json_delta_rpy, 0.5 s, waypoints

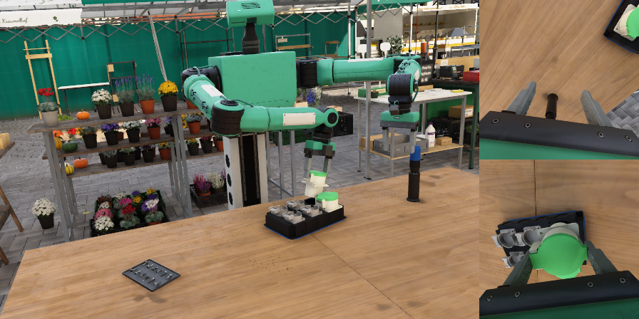R 448 75 143, 6 -23 -97, -25 94 -24, 82. L 605 300 242, 0 0 -100, -87 -49 0, 74. Base. Camera 1671 -598 600, -92 29 -27, 32 94 -7

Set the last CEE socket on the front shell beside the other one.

{"right": {"position": {"x": 1.1, "y": -0.5, "z": -6.3}, "rotation": {"roll": -0.1, "pitch": 0.0, "yaw": 0.0}, "grip": 0.65}, "left": {"position": {"x": 0.0, "y": -0.2, "z": 0.1}, "rotation": {"roll": 0.1, "pitch": 0.0, "yaw": 0.0}}}
